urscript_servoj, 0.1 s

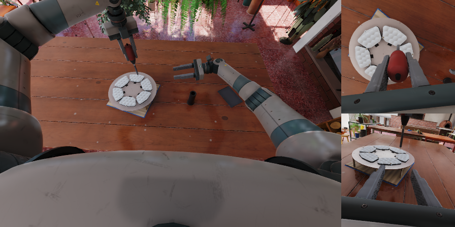R joints 50 21 -60 52 -42 69 -101, 679 -1 124, -9 98 -17, 100 9 0, 60. L joints 84 39 -80 92 -95 95 -98, 661 237 253, 1 -1 -100, 49 -87 1, 36. Torso joints 762. Base. Camera 119 4 705, 43 2 -90, 5 -100 0
servoj([0.8729, 0.3717, -1.0487, 0.9081, -0.7339, 1.1987, -1.7572]) # right
rq_move(136) # right
servoj([1.4594, 0.6789, -1.4020, 1.6055, -1.6636, 1.6630, -1.7146]) # left
rq_move(182) # left
set_torso([0.762])
set_base([0.000, 0.000, 0.0000])

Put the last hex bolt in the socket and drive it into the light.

servoj([0.8741, 0.3747, -1.0490, 0.9160, -0.7339, 1.1957, -1.7519]) # right
servoj([1.4640, 0.7908, -1.4154, 1.6079, -1.6508, 1.6465, -1.8203]) # left
rq_move(255) # left
set_torso([0.760])
set_base([0.000, 0.000, 0.0002])
